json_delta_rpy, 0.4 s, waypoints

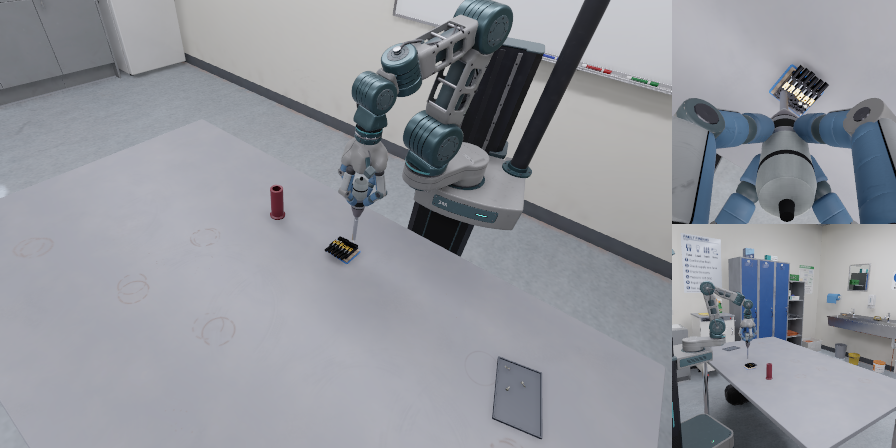R 377 -211 217, 1 1 -100, -36 -93 -1, 28, tips 0 -24 155, 24 0 155, 0 23 154, -23 0 154. Base. Camera 1090 -16 785, -70 -24 -67, -39 92 7

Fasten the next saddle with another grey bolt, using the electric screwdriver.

{"arm": {"position": {"x": -16.7, "y": -29.1, "z": -27.8}, "rotation": {"roll": -0.3, "pitch": 0.2, "yaw": -0.1}, "grip": 0.08, "thumb": {"thumb_x": 0.0, "thumb_y": 17.7, "thumb_z": -9.0}, "index": {"index_x": -35.0, "index_y": 4.0, "index_z": -25.0}, "middle": {"middle_x": -1.0, "middle_y": -32.6, "middle_z": -20.9}, "ring": {"ring_x": 34.9, "ring_y": 4.0, "ring_z": -24.9}}}
